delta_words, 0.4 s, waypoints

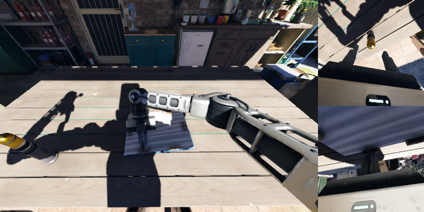R -63 436 179, 8 78 -62, 99 -1 11, 6. L -457 240 145, 0 100 -1, 71 0 -70, 68. Base. Head 1 47. Camera 481, 0 73 68, 100 0 0

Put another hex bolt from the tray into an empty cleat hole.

R down 8 close 6 E500500
